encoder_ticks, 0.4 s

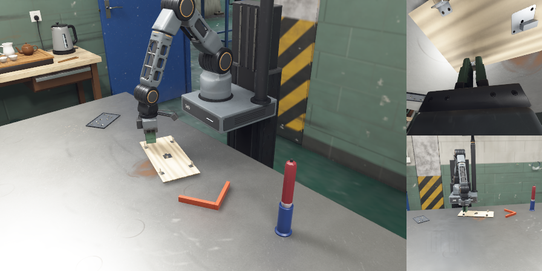R joints -11 34 121 0 26 33, 434 75 809, 0 0 -100, 36 93 -1, 10. Torso joints 480. Base. Camera 964 1217 1477, -50 -73 -47, -82 57 -2
1918,2431,3420,2044,2341,2422,10,480,0,0,2048

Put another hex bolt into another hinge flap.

1918,2423,3421,2044,2349,2422,10,480,0,0,2048
